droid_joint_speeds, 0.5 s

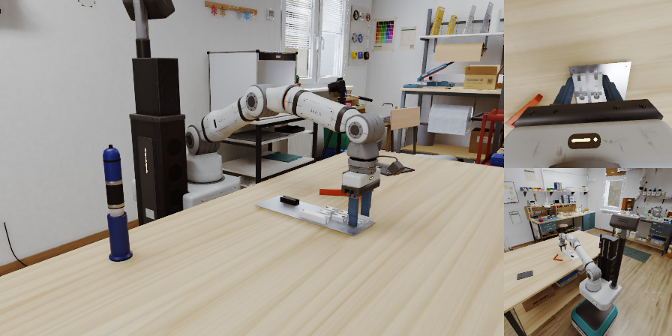R joints 103 60 42 0 78 -10, -106 -717 782, 0 0 -100, -100 6 0, 52. Torso joints 306. Base. Camera -979 -1077 1147, 75 61 -25, 63 -78 0

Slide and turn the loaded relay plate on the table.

[-0.02, -0.17, 0.32, 0.00, -0.14, -0.24, 0.62, 0.000, 0.000, 0.000, 0.000]
